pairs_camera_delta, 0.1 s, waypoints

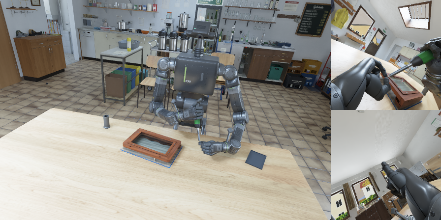R 241 -7 1164, 98 -15 13, 10 -16 -98, 0, tips 66 95 79, 23 37 65, 5 32 60, -11 30 59, -28 35 68. L 190 195 1156, -94 -8 34, 35 -4 94, 0, tips 19 -39 106, 20 -55 107, 7 -45 63, -10 -43 56, -22 -42 51. Base. Camera 779, 7 -89 -45

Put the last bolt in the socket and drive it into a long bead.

R: position x=+0 y=+0 z=+0 rotation rx=-0.4 ry=-0.7 rz=-0.1 thumb thumb_x=-1 thumb_y=+1 thumb_z=+0 index index_x=+0 index_y=+1 index_z=-3 middle middle_x=+0 middle_y=+5 middle_z=-4 ring ring_x=-1 ring_y=+3 ring_z=-4 little little_x=+1 little_y=+1 little_z=-4 | L: position x=+0 y=+0 z=+0 rotation rx=-0.1 ry=+0.5 rz=+0.2 grip=+4 thumb thumb_x=-1 thumb_y=+5 thumb_z=+0 index index_x=-1 index_y=-6 index_z=+0 middle middle_x=+0 middle_y=+2 middle_z=+7 ring ring_x=+0 ring_y=+1 ring_z=+3 little little_x=+1 little_y=+3 little_z=+4 | base forward=+0 left=+1 turn_left=+0.0
